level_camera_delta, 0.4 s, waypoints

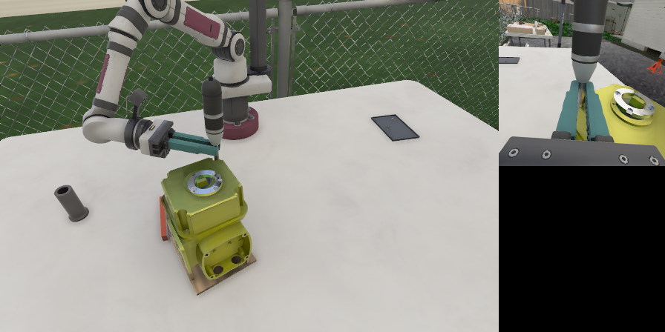R -87 343 456, 98 15 -16, -15 -5 -99, 9. Camera 561, -2 65 76, 100 4 0

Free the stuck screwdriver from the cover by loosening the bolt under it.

R500498500500500500491
